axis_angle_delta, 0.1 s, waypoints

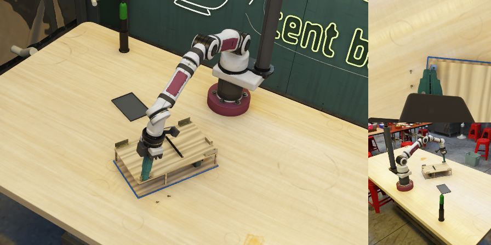R 580 -4 93, 15 -8 -98, -46 -89 0, 0. Camera 1498 624 1301, -66 -36 -66, -52 85 5

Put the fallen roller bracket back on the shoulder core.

position: 0.0 0.0 -0.3; rotation: -0.07 -0.55 0.83 0.3
